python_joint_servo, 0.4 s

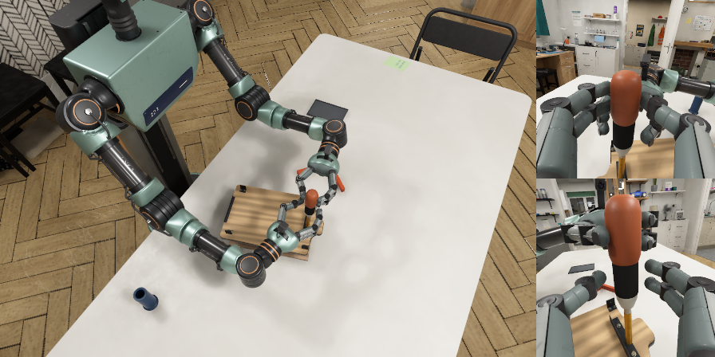R joints 36 8 59 95 -83 6, 644 -78 215, 19 98 -1, 98 -19 -2, 44, tips 0 -31 145, 12 29 146, -12 30 146. L joints 39 -8 63 80 -77 14, 646 -66 262, 16 -99 -1, -99 -16 3, 27, tips 0 22 145, 12 -22 146, -12 -22 146. Torso joints 671. Base. Camera 829 -524 1088, -32 46 -83, 86 51 -5
right.servo_j([0.626, 0.137, 1.034, 1.661, -1.449, 0.109])
right.gripper.move(0.044)
right.move_thumb(0.000, -0.031, 0.145)
right.move_index(0.012, 0.029, 0.146)
right.move_middle(-0.012, 0.030, 0.146)
left.servo_j([0.673, -0.148, 1.102, 1.399, -1.348, 0.240])
left.gripper.move(0.027)
left.move_thumb(0.000, 0.022, 0.145)
left.move_index(0.012, -0.022, 0.146)
left.move_middle(-0.012, -0.022, 0.146)
torso.move(0.671)
base.move(0.000, 0.000, 0.000)

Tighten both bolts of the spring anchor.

right.servo_j([0.646, 0.162, 0.994, 1.682, -1.466, 0.089])
right.move_index(0.012, 0.030, 0.146)
right.move_middle(-0.012, 0.029, 0.146)
left.servo_j([0.692, -0.174, 1.059, 1.381, -1.328, 0.220])
left.gripper.move(0.012)
left.move_thumb(0.000, -0.011, 0.128)
left.move_index(0.012, 0.005, 0.134)
left.move_middle(-0.012, 0.003, 0.136)
